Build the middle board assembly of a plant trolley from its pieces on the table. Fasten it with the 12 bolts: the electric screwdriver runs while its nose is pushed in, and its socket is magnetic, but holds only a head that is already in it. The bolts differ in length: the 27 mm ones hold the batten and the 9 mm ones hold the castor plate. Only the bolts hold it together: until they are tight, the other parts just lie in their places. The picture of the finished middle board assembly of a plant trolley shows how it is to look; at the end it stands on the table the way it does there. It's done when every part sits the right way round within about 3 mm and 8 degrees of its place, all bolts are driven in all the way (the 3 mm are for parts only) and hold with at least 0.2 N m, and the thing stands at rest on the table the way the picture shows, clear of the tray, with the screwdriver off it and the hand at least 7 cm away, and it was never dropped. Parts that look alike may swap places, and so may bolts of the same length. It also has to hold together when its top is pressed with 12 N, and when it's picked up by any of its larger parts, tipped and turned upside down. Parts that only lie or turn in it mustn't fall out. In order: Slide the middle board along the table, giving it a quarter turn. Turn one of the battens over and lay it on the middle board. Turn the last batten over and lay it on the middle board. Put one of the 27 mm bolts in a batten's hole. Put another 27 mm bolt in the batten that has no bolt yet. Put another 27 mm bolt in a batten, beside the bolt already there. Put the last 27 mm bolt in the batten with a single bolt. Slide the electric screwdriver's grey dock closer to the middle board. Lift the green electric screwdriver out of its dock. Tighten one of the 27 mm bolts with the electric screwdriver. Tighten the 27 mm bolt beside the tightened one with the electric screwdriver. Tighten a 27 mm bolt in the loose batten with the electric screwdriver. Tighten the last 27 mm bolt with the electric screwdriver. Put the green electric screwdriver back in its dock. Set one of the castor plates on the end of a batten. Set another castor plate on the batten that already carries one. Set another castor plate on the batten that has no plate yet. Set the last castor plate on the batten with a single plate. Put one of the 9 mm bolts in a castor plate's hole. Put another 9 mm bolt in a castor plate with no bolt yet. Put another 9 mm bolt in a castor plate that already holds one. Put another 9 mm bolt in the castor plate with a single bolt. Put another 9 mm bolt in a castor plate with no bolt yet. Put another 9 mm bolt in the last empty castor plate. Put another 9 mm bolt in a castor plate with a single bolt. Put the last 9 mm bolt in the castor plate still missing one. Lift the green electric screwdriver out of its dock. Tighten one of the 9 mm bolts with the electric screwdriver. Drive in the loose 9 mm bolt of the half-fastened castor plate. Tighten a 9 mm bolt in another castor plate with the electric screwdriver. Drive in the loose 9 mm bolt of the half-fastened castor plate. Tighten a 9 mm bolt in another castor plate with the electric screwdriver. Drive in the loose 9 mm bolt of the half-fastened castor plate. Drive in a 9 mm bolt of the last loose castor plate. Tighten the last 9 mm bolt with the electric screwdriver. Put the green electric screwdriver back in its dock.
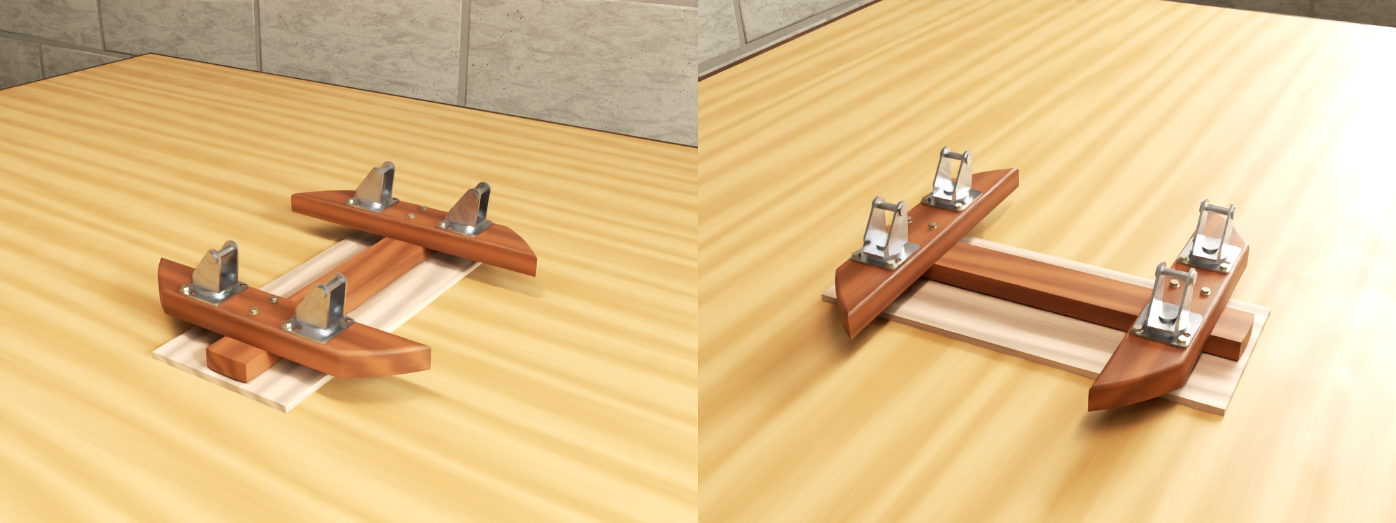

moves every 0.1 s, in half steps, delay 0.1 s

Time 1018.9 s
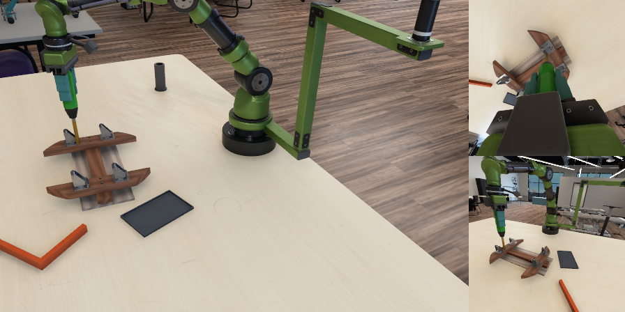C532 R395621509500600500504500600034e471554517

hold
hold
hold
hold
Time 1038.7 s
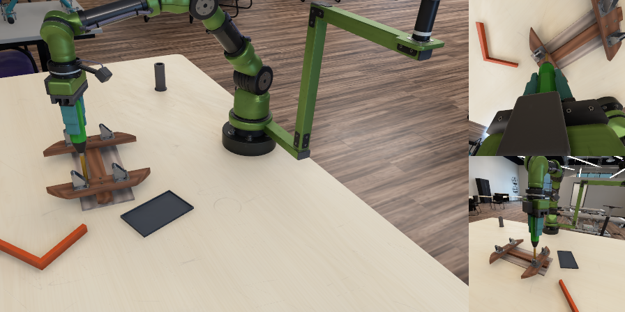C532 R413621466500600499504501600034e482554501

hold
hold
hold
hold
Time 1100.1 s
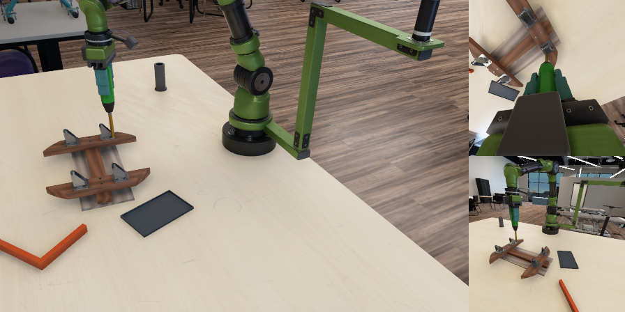C532 R417620518500600500503500600034e492541523

hold
hold
hold
hold
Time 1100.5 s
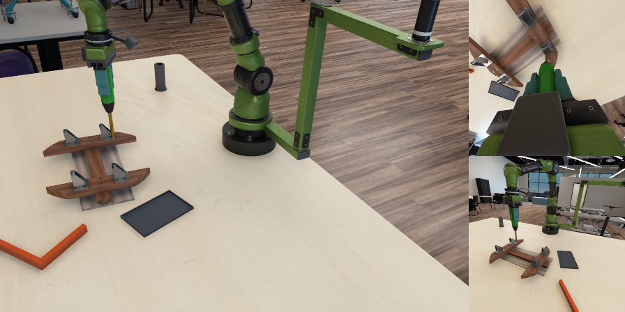C532 R417620518500600500503500600034e492541523

hold
hold
hold
hold
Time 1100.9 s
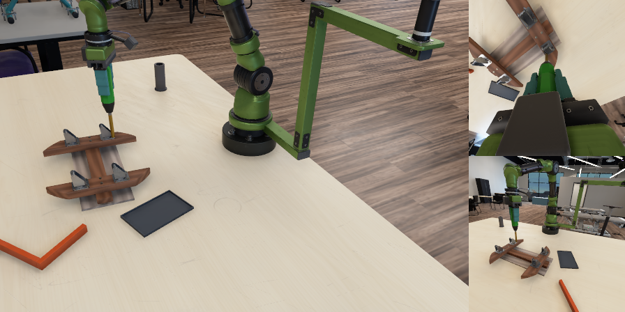C532 R417620518500600500503500600034e492541523

R500508500
hold
hold
R500508500
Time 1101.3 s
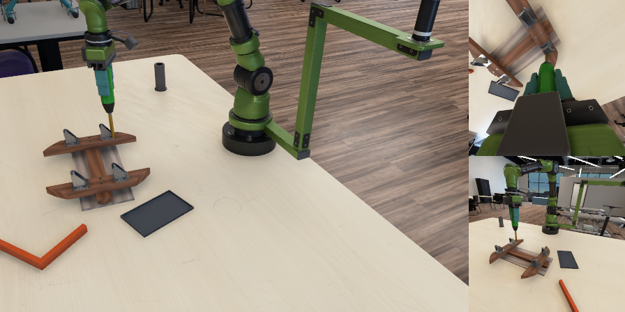C532 R417620518500600500503500600034e492541523

hold
hold
hold
hold
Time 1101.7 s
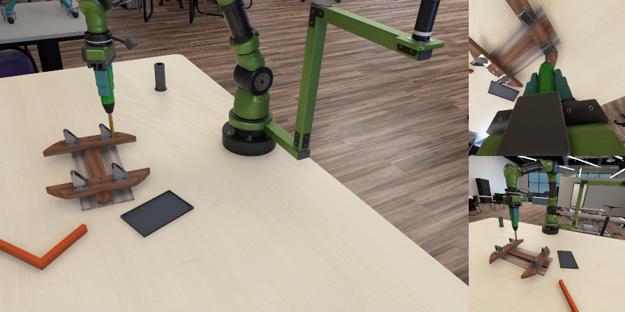C532 R417620518500600500503500600034e492541523

hold
R500508500
hold
hold
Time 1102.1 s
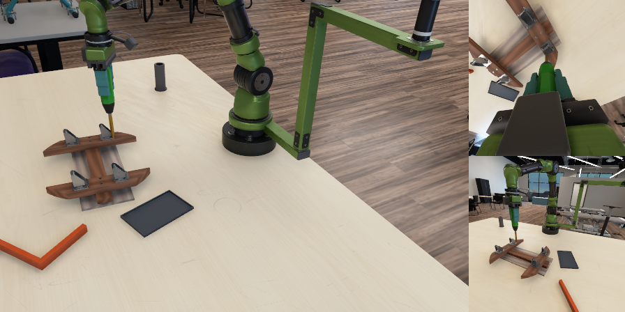C532 R417621518500600500503500600034e492541523

R502508501
hold
hold
hold
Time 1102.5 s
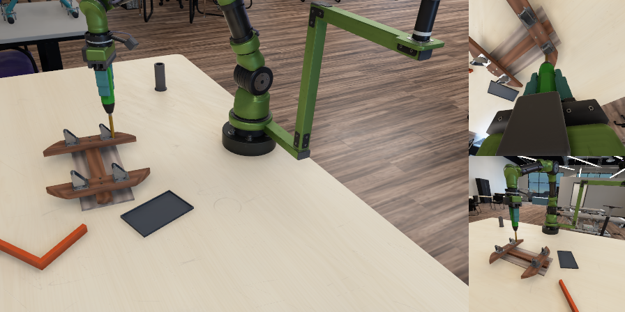C532 R417621518500600500503500600034e492541523

R500508500
hold
hold
hold
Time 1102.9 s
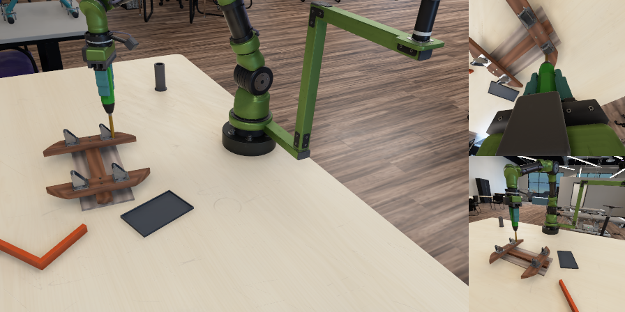C532 R417621518500600500503500600034e492541523

hold
hold
hold
hold
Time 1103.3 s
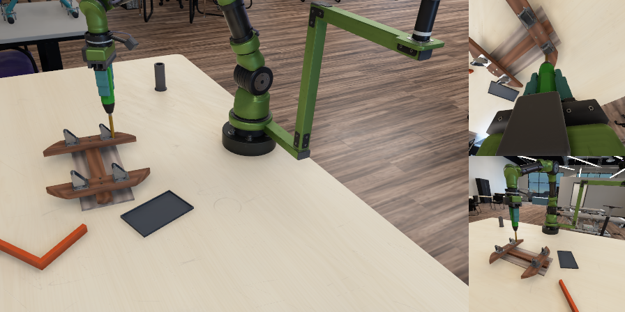C532 R417621518500600500503500600034e492541523

hold
hold
hold
hold
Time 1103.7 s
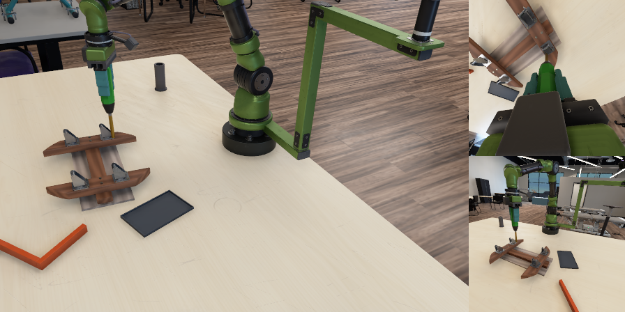C532 R417621518500600500503500600034e492541523

hold
hold
hold
hold
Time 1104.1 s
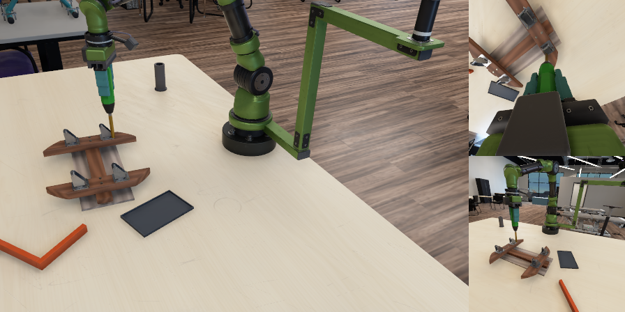C532 R417621518500600500503500600034e492541523

hold
hold
hold
hold
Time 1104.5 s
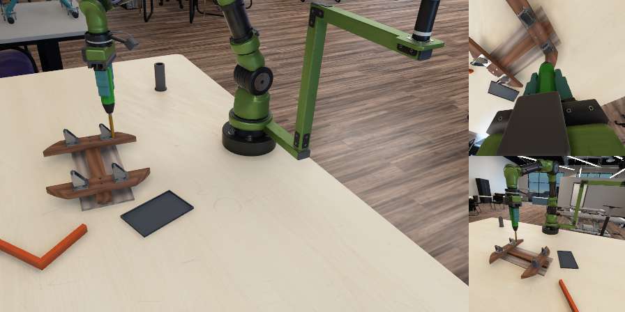C532 R417621518500600500503500600034e492541523

hold
hold
hold
hold
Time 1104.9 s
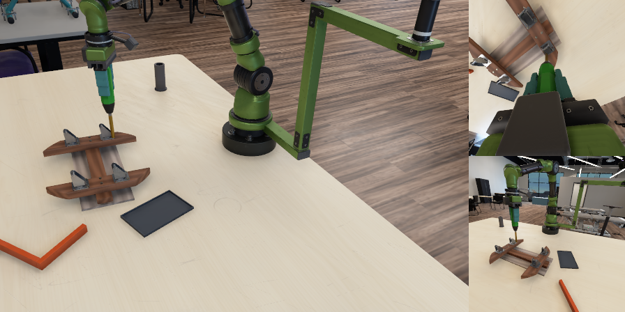C532 R417621518500600500503500600034e492541523

hold
hold
hold
hold
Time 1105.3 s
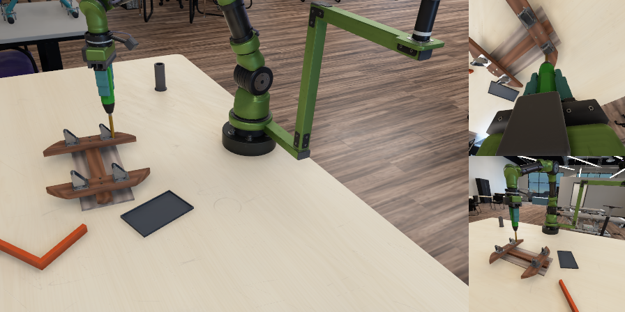C532 R417621518500600500503500600034e492541523

hold
hold
hold
hold
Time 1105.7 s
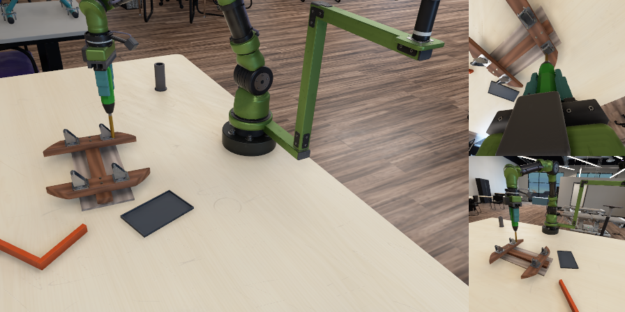C532 R417621518500600500503500600034e492541523

hold
hold
hold
hold
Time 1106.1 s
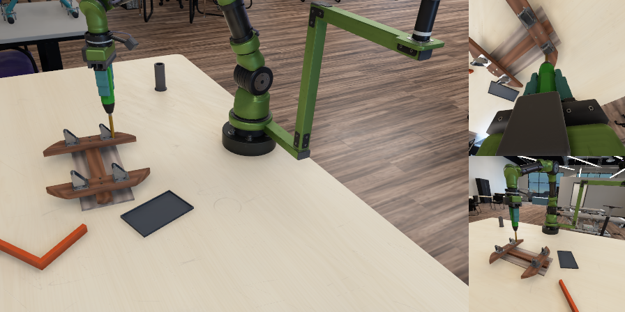C532 R417621518500600500503500600034e492541523

hold
hold
hold
hold
